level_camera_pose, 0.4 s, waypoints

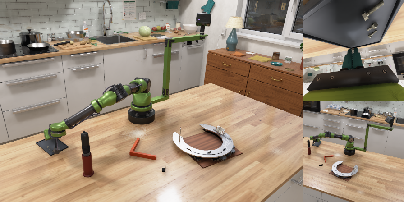R -493 718 1095, -44 59 68, -84 0 -54, 6. Camera 747, 1 42 91, 100 -3 0
R377679524456559568416500446006

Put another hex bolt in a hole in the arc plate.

R412667515452577542435501424000
